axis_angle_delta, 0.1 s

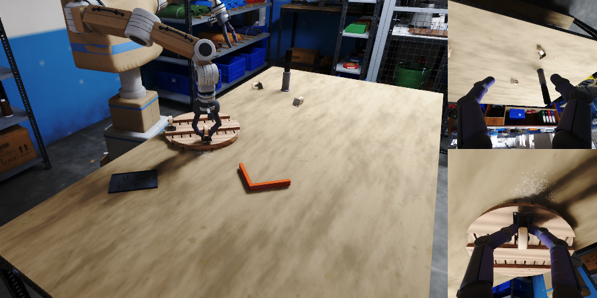R 496 -308 60, -8 13 -99, -88 -47 1, 13, tips 0 -14 145, 0 16 146. L 433 273 262, 42 0 -91, -1 100 0, 99, tips 0 58 146, 0 -58 146. Base. Camera 859 -1272 606, -25 82 -51, 96 29 0

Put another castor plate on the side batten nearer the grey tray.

right position: 0.0 0.0 -0.3; rotation: 0.67 0.55 -0.50 1.0; gripper: 0.0; thumb: 0.0 2.1 -1.0; index: 0.0 -3.2 -1.7
left position: 0.0 0.0 0.0; gripper: 9.9; thumb: 0.0 0.0 0.0; index: 0.0 0.0 0.0
